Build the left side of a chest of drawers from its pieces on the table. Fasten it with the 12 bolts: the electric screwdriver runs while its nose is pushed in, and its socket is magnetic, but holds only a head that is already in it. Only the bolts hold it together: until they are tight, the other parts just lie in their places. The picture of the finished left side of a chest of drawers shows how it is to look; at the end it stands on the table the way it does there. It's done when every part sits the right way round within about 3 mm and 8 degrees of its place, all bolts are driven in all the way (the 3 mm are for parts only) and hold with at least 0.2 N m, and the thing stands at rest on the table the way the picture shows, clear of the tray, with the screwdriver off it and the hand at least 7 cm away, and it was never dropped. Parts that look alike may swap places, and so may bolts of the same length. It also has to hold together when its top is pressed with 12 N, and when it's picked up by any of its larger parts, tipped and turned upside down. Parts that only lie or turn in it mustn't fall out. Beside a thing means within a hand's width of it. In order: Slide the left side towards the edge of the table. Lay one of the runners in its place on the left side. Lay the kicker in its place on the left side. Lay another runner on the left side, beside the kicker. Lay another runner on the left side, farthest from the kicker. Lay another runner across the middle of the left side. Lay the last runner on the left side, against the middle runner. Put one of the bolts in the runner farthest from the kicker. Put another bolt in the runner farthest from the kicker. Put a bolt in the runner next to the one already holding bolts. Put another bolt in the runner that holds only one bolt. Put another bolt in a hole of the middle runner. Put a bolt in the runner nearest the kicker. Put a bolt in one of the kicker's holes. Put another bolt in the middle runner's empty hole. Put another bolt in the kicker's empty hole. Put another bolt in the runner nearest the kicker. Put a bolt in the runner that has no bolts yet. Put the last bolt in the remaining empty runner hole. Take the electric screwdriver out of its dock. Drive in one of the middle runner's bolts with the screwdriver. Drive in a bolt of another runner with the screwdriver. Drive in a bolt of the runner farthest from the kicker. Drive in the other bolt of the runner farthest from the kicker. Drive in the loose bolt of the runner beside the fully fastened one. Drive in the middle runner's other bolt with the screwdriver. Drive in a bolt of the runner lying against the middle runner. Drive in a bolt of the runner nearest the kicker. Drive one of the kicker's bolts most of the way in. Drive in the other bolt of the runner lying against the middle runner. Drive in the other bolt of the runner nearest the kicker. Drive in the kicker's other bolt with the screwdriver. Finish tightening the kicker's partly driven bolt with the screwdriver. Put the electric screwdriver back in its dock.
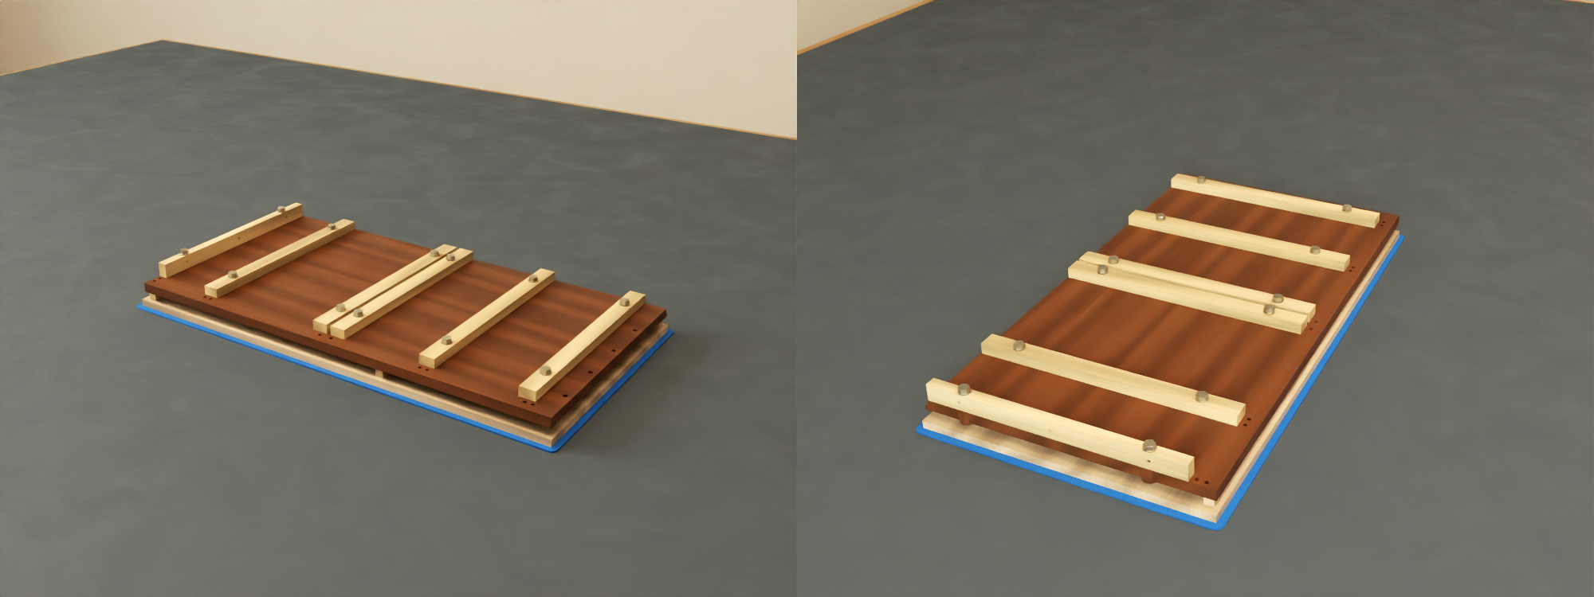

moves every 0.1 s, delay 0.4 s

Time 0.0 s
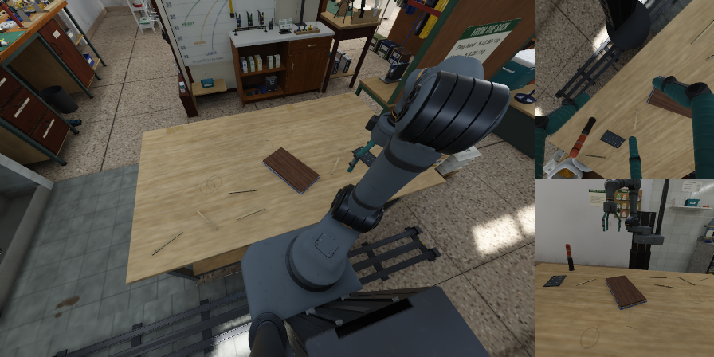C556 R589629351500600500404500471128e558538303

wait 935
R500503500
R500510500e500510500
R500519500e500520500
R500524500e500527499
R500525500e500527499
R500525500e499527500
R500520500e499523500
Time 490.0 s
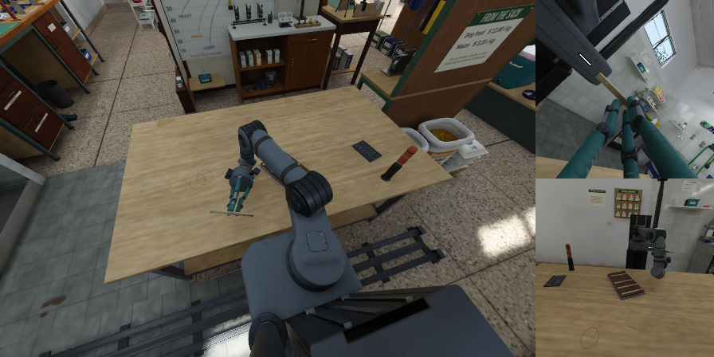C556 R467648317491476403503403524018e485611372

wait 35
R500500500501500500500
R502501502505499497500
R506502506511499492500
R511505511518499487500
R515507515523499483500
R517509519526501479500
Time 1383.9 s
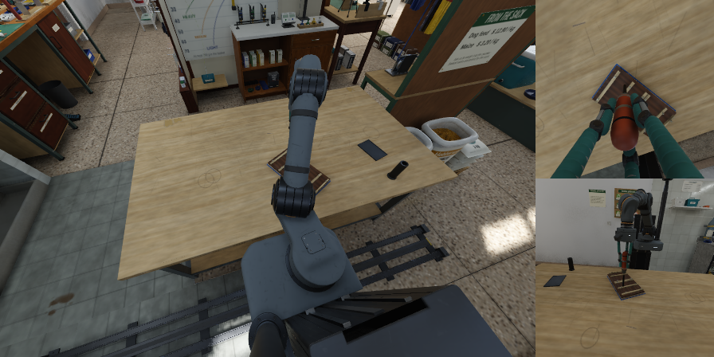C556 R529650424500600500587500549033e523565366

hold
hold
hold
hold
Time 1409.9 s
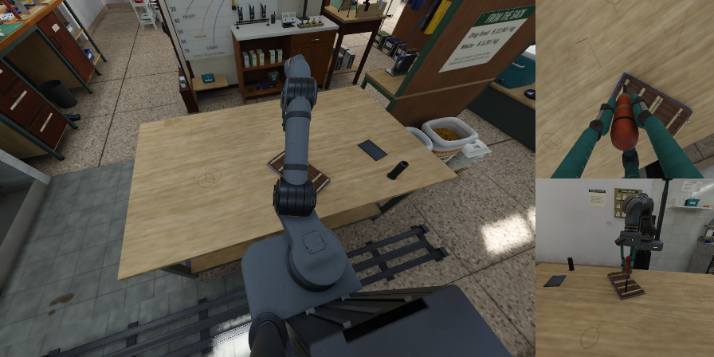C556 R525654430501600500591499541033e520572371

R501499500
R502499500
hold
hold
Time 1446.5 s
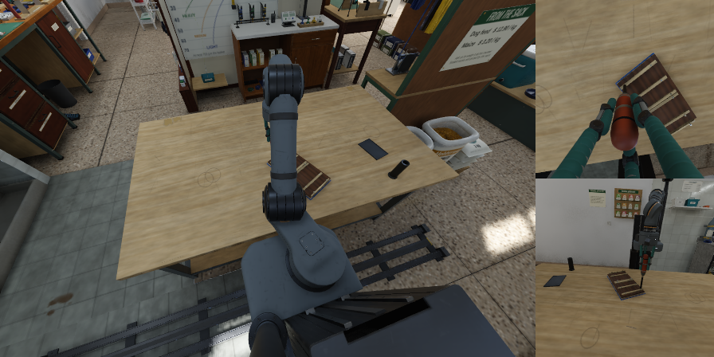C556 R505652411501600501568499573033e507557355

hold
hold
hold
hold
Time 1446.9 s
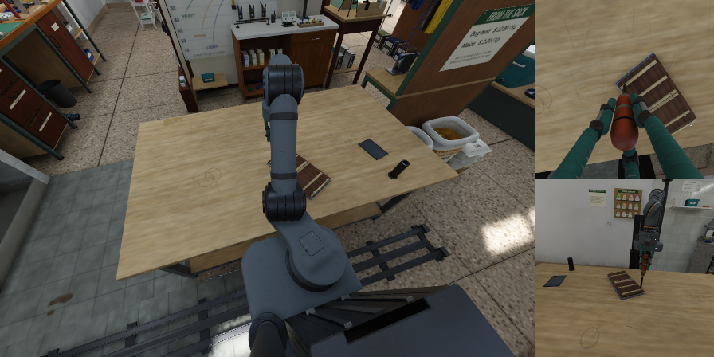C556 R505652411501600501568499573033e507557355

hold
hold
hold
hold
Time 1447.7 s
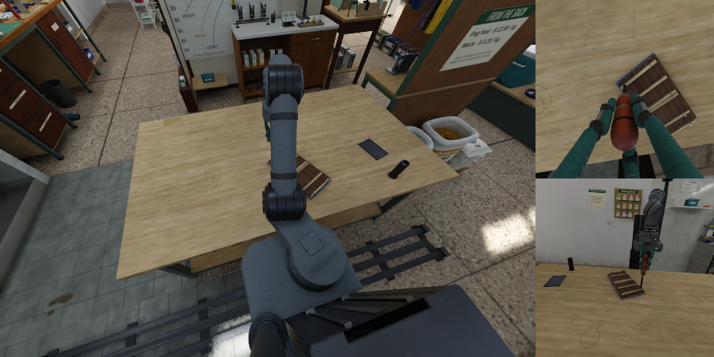C556 R505652411501600501568499573033e507557355

hold
hold
R500499500
R500500500
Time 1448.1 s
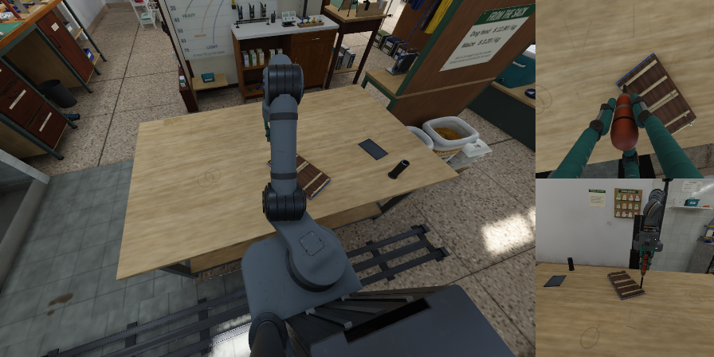C556 R505652411501600501568499573033e507557355

R501500501
hold
hold
hold
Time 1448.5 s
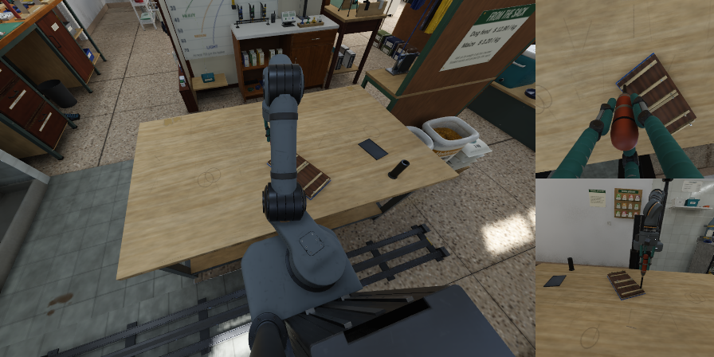C556 R505652411500600501568499573033e507557355

hold
hold
hold
hold
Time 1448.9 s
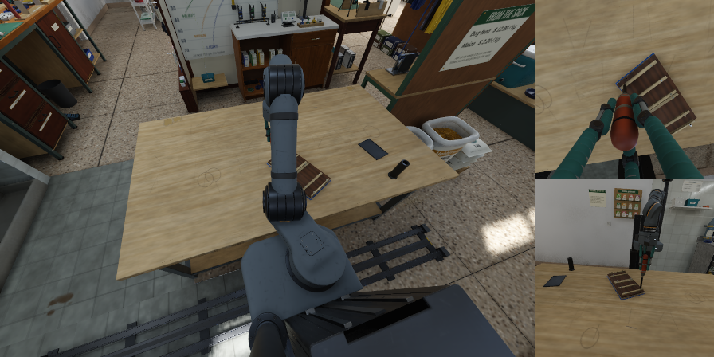C556 R506652411500600500568500573033e507557356

hold
hold
hold
hold
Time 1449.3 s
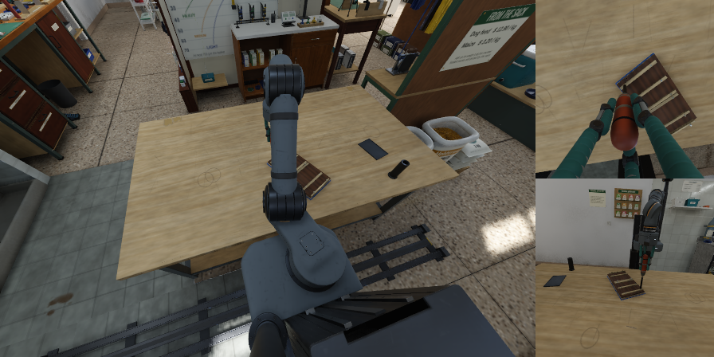C556 R506652411500600500568500573033e507557356

hold
hold
hold
hold
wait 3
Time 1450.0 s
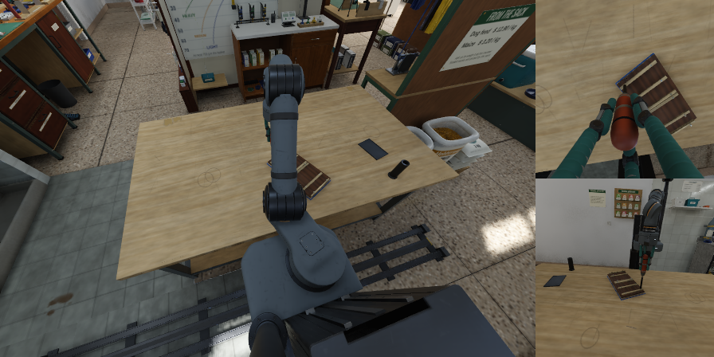C556 R506652411500600500568500573033e507557356

hold
hold
hold
hold
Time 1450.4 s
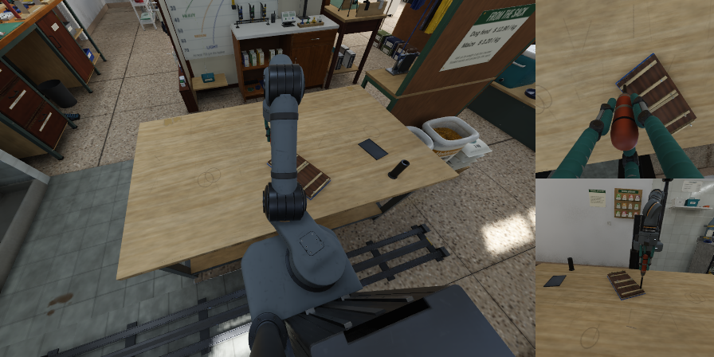C556 R506652411500600500568500573033e507557356

hold
hold
hold
hold
hold
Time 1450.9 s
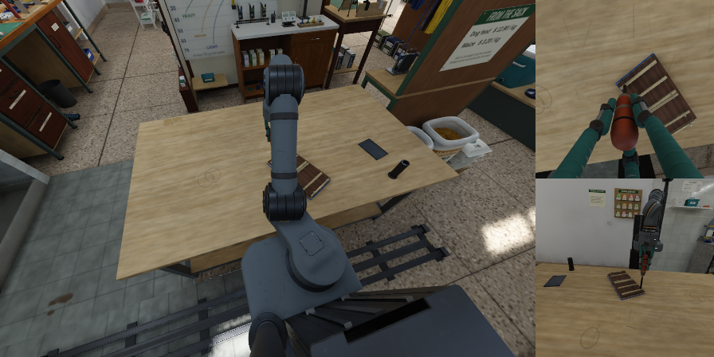C556 R506652411500600500568500573033e507557356

hold
R501499500
hold
hold
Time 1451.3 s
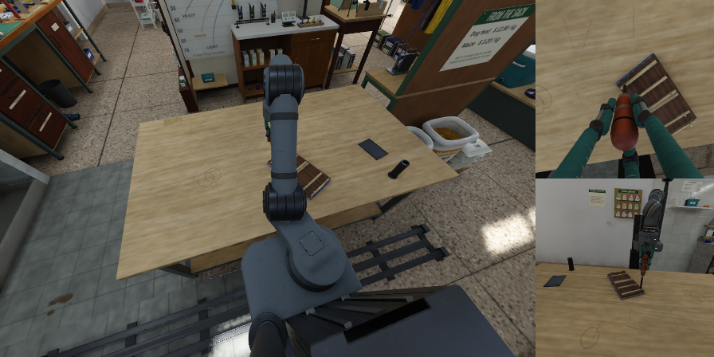C556 R506652411500600500568500573033e507557356

hold
hold
hold
hold
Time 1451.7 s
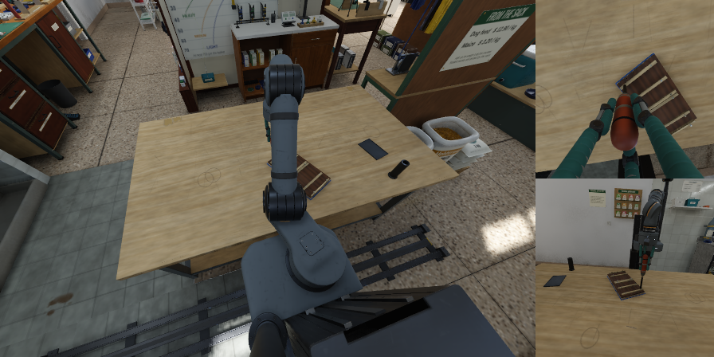C556 R506652411500600500568500573033e507557356

hold
hold
hold
hold
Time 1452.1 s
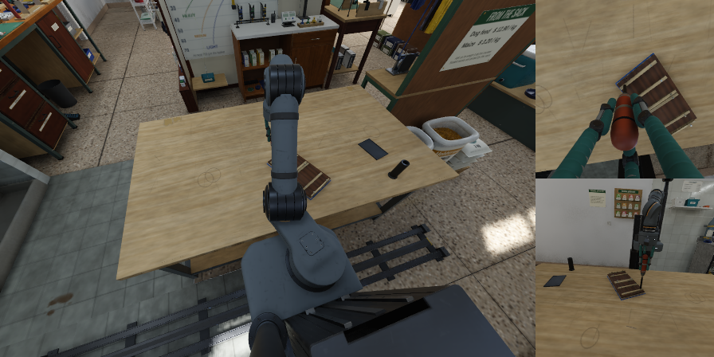C556 R506652411500600500568500573033e508557356

hold
hold
hold
hold
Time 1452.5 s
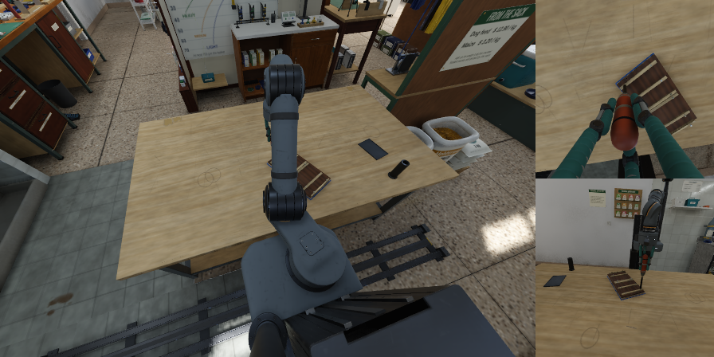C556 R506652411500600500568500573033e508557356

hold
hold
hold
hold
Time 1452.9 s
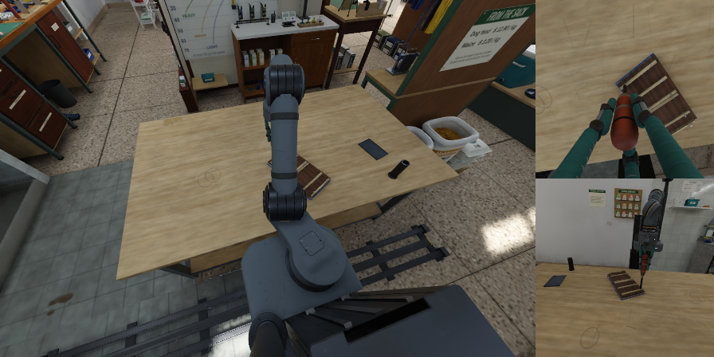C556 R506652411500600500568500573033e507557356

hold
hold
hold
hold
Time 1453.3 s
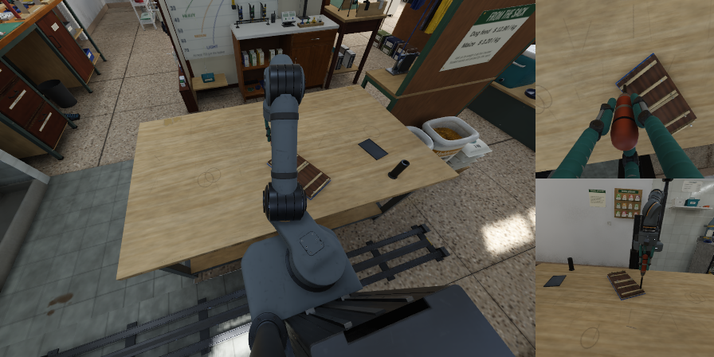C556 R506652411500600500568500573033e507557356

hold
hold
hold
hold
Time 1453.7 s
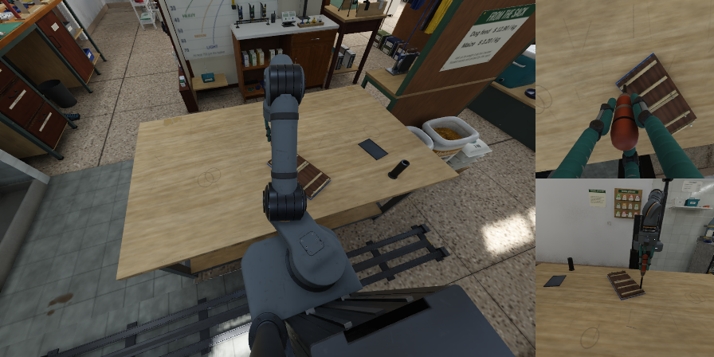C556 R506652411500600500568500573033e507557356

hold
R500501500
R500504500
R500506500
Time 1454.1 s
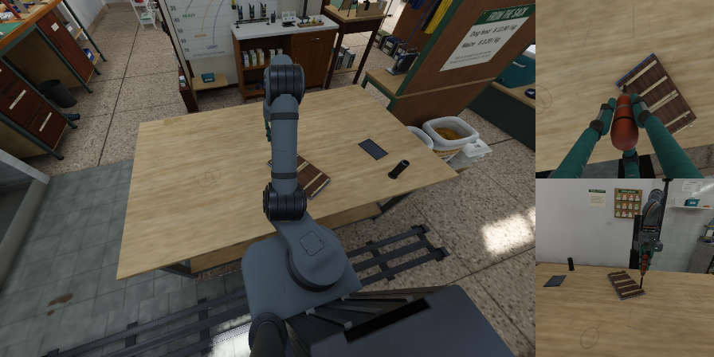C556 R506652411500600500568500573033e507557356

R500507500
hold
hold
hold
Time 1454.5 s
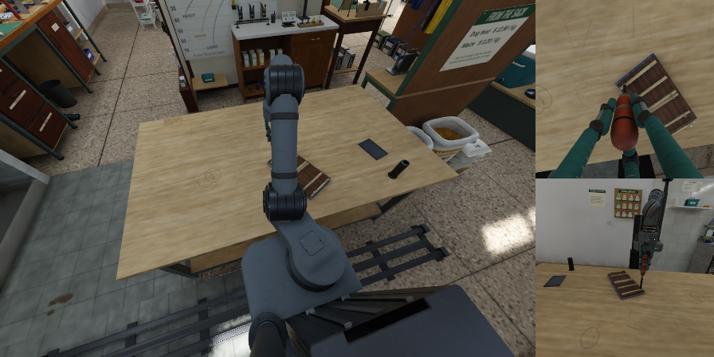C556 R506653411500600500568500573033e507557356

hold
R500505500
hold
hold
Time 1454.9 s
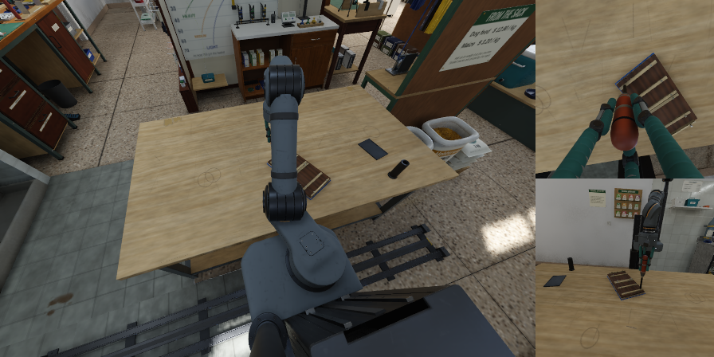C556 R506654411500600500568500573033e507558357

R499505500
hold
hold
hold
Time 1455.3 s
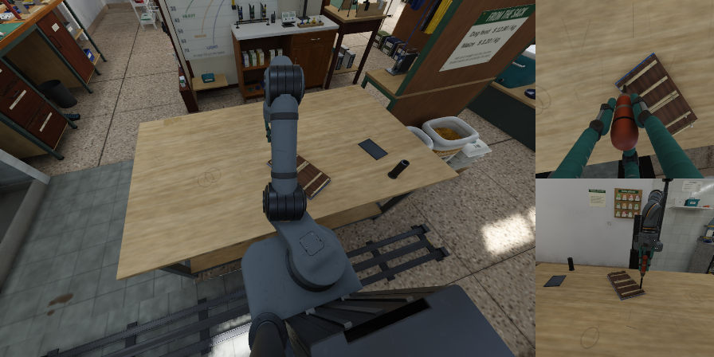C556 R506654411500600500568500573033e507558357

R500505500
hold
hold
R500505500
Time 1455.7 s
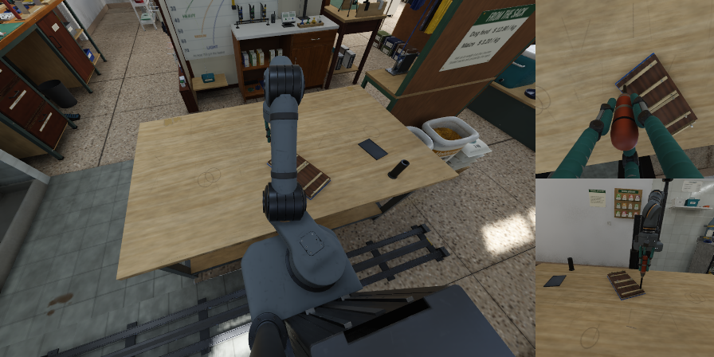C556 R506654411500600500568500573033e507558357

hold
hold
R499506500
hold
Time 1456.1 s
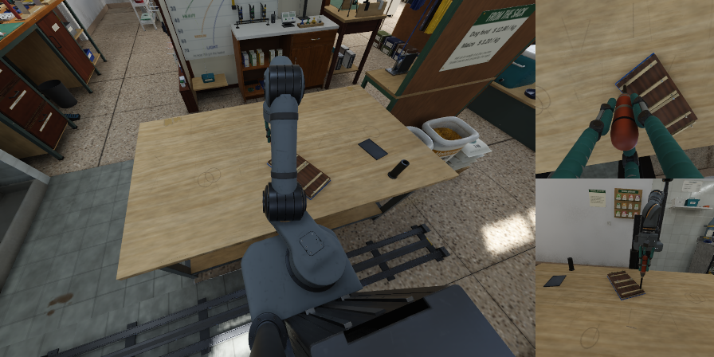C556 R506654411500600500568500573033e507558357

R499505500
hold
R500505500
hold
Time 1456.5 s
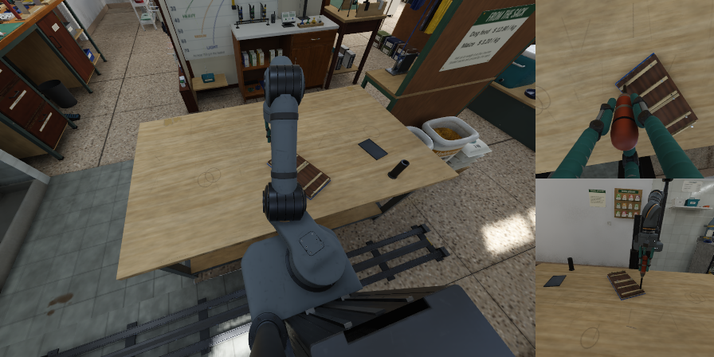C556 R506654411500600501568500573033e507558357

R500506500
hold
hold
R499505500
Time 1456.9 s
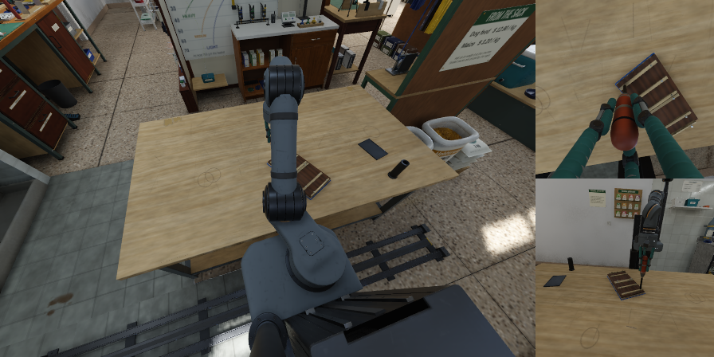C556 R506654411500600500568500573033e507558357

hold
hold
R500505500
hold
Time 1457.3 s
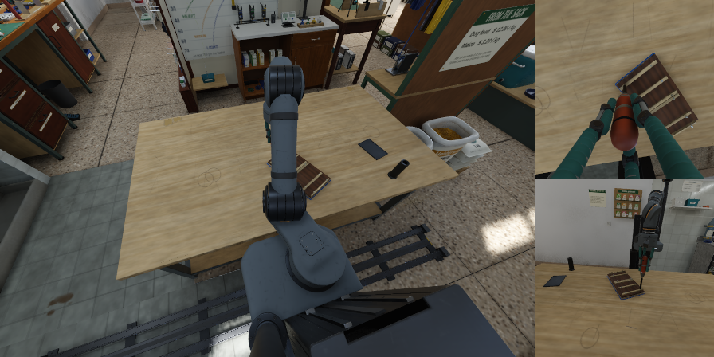C556 R506654411500600500568500573033e507558357

R500506500
hold
hold
hold
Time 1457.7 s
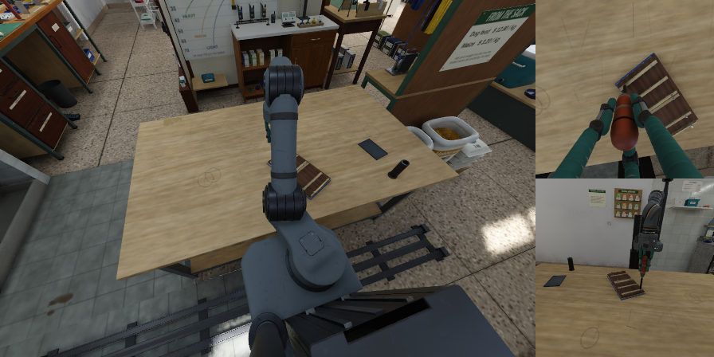C556 R506655411500600500568500573033e507558357

hold
hold
hold
hold
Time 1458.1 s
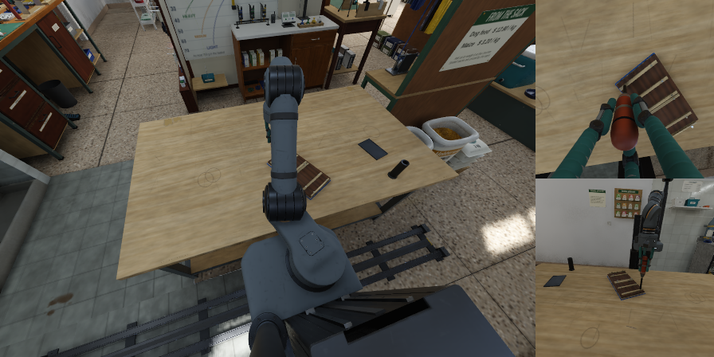C556 R506655411500600500568500573033e507558357

hold
hold
hold
hold
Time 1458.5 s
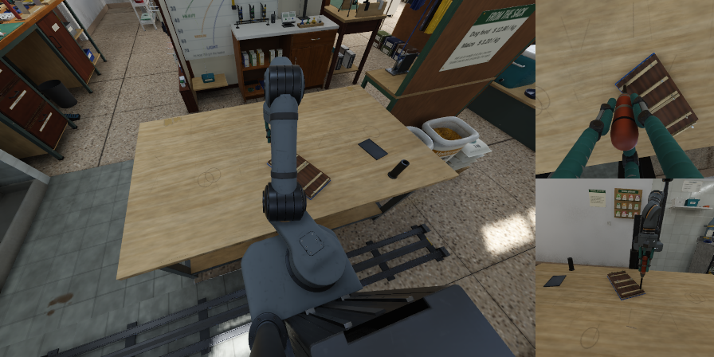C556 R506655411500600500568500573033e507558357

hold
R499505500
hold
hold
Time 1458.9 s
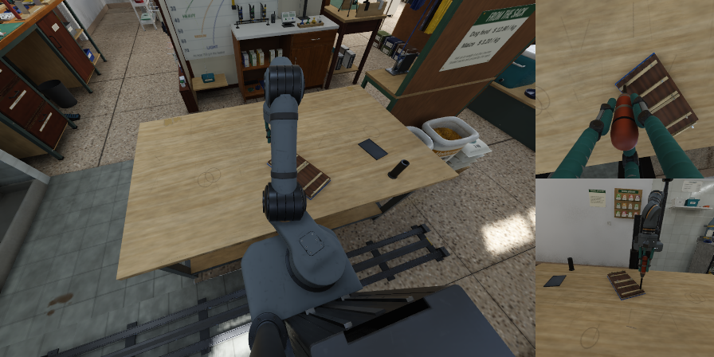C556 R506655411500600500568500573033e507558357

hold
R500505500
hold
hold
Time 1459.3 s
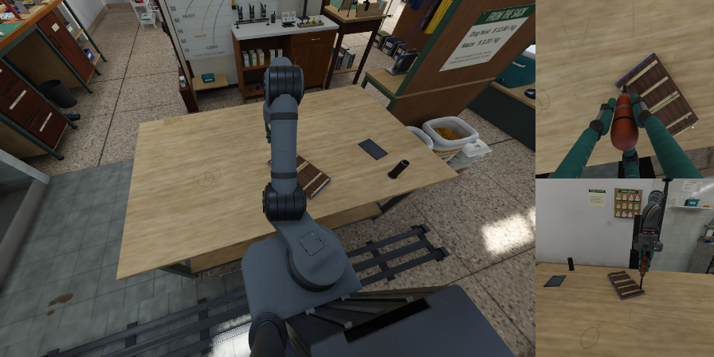C556 R506655411500600500568500573033e507558357

hold
hold
R499505500
hold
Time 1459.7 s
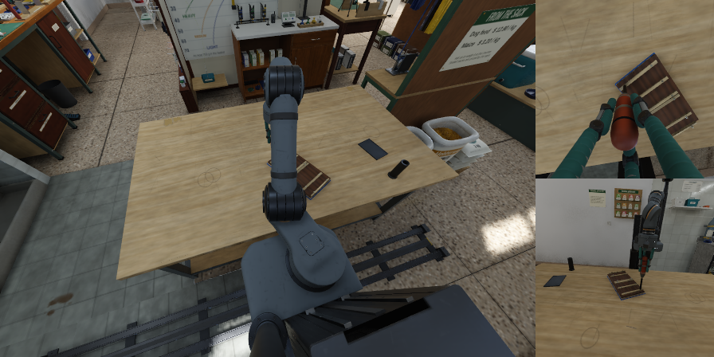C556 R506655411500600500568500573033e507558357

hold
hold
hold
hold
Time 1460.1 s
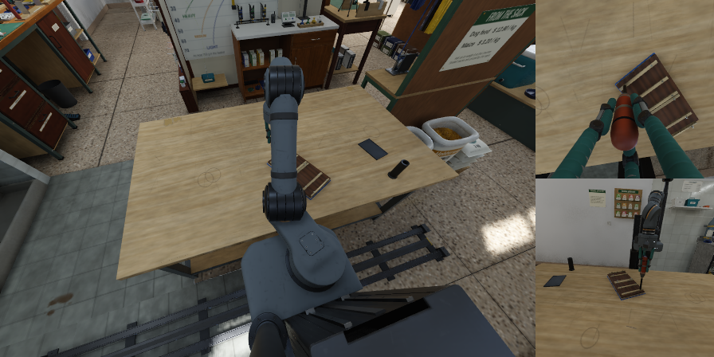C556 R506655411500600500568500573033e507558357

hold
hold
hold
hold
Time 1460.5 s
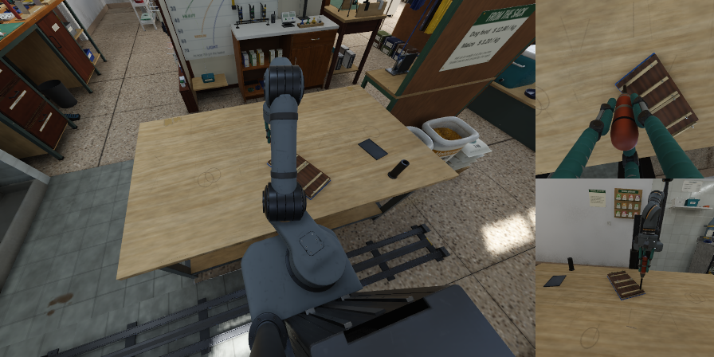C556 R506655411500600500568500573033e507558357

hold
hold
hold
hold
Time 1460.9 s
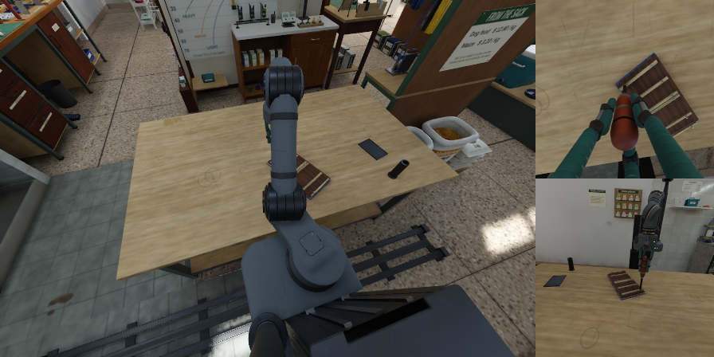C556 R506655411500600500568500573033e507558357

hold
hold
hold
hold
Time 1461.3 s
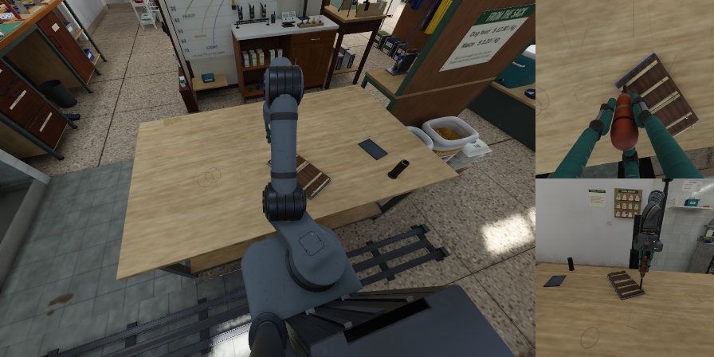C556 R506655411500600500568500573033e507558357

hold
hold
hold
hold
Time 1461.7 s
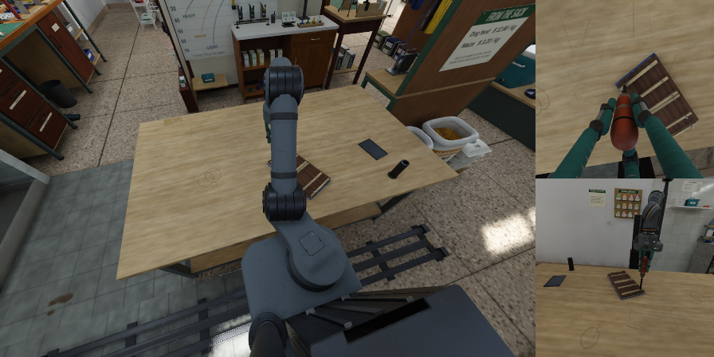C556 R506655411500600500568500573033e507558357

hold
hold
hold
hold
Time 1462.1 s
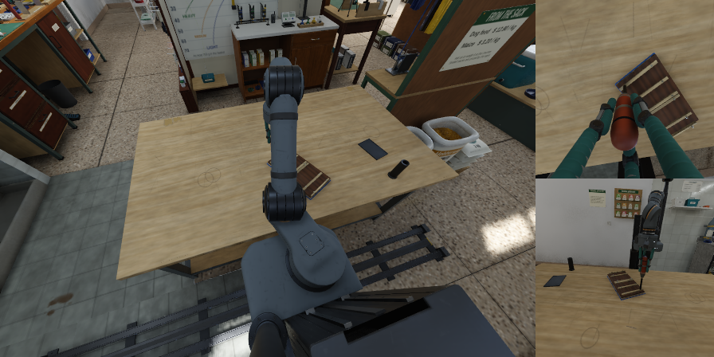C556 R506655411500600500568500573033e507558357

hold
hold
hold
hold
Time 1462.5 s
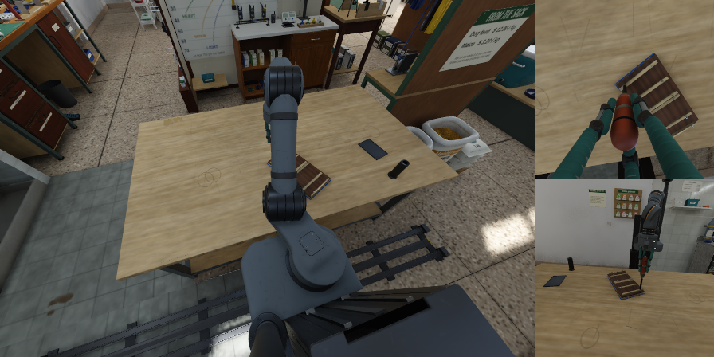C556 R506655411500600500568500573033e507558357

hold
hold
hold
hold
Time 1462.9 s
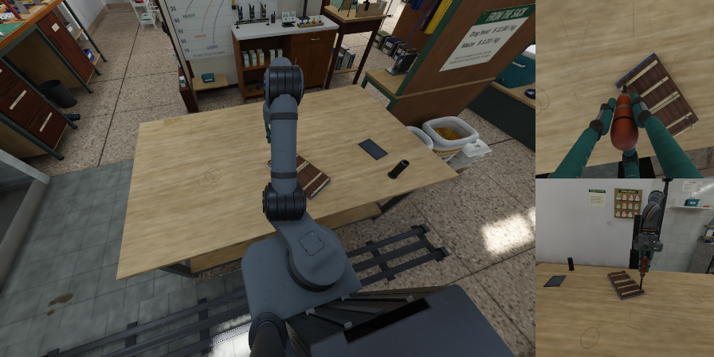C556 R506655411500600500568500573033e507558357

hold
hold
hold
hold
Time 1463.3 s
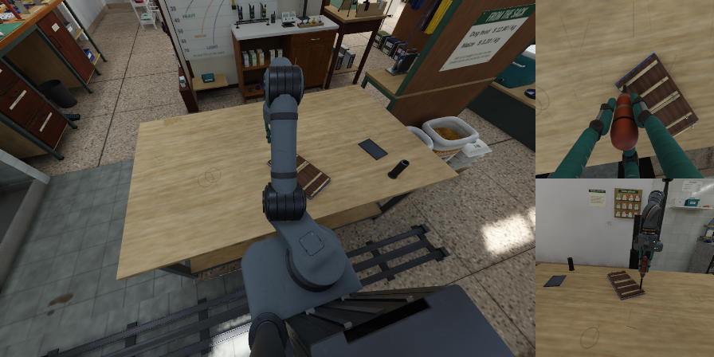C556 R506655411500600500568500573033e507558357

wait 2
R500503499
R500502499
R500501499
R499500500
R499499500
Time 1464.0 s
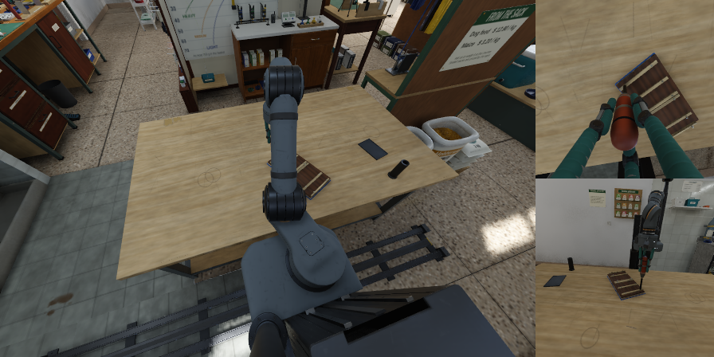C556 R506655411500600500568500573033e507558357

R499499499
R499497499
R500495499
R501490497
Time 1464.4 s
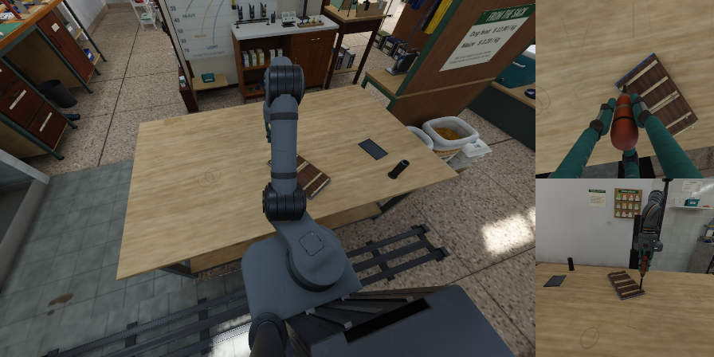C556 R506654411500600500568500573033e507558357

R504486493500499500500
R509487486500495500500
R512490480499492500500
R514493476499491500500
